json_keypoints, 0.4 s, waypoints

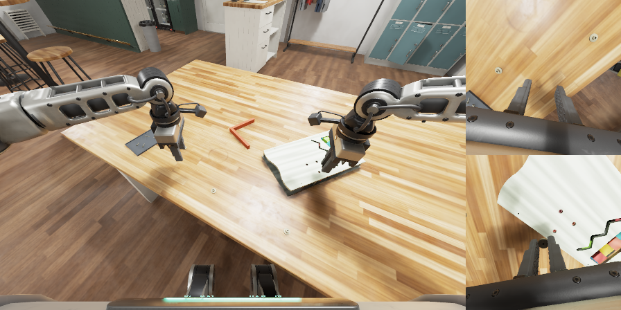R 390 -271 102, 0 1 -100, 95 -30 0, 16. L 445 164 100, 0 0 -100, -100 -5 0, 40. Base. Head 0 50. Camera 117 0 473, 64 0 -77, 0 -100 0
{"right": {"points": [389.9, -271.5, 222.0, 372.9, -265.6, 102.0, 407.0, -276.2, 102.0]}, "left": {"points": [445.0, 163.8, 220.2, 414.7, 162.8, 100.3, 474.4, 165.7, 100.1]}, "base": [0.0, 0.0, 0.000], "head": [0.000, 0.872]}

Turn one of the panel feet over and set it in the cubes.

{"right": {"points": [403.6, -251.7, 222.5, 393.9, -248.4, 102.5, 413.3, -253.5, 102.5]}, "left": {"points": [436.6, 186.4, 220.5, 406.4, 184.1, 100.6, 465.9, 189.8, 100.4]}, "base": [0.0, 0.0, -0.137], "head": [0.001, 0.870]}
